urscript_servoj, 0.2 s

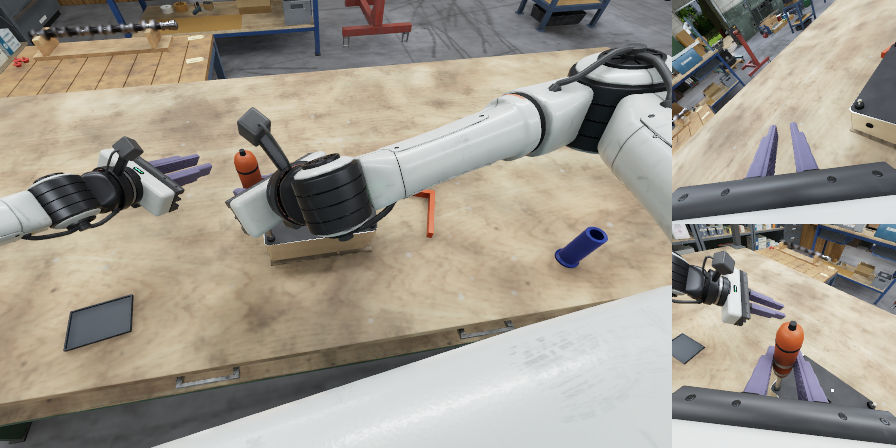R joints 81 27 -97 123 -154 73 82, 497 19 981, 71 33 -62, 43 -90 0, 32. L joints 77 43 -104 86 -145 12 -151, 670 127 905, 70 -50 -51, -70 -64 -32, 22. Torso joints 393. Base. Head -16 55. Camera 140 -20 1352, 56 -16 -82, -28 -96 0
servoj([1.4185, 0.4758, -1.6944, 2.1508, -2.6860, 1.2704, 1.4327]) # right
rq_move(192) # right
servoj([1.3460, 0.7496, -1.8179, 1.4954, -2.5229, 0.2056, -2.6435]) # left
rq_move(211) # left
set_torso([0.393])
set_base([0.000, 0.000, 0.0000])
set_head([-0.2803, 0.9534])

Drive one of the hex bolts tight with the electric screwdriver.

servoj([1.4174, 0.4767, -1.6940, 2.1503, -2.6850, 1.2678, 1.4330]) # right
rq_move(255) # right
set_base([0.000, 0.000, 0.0002])
set_head([-0.2790, 0.9534])
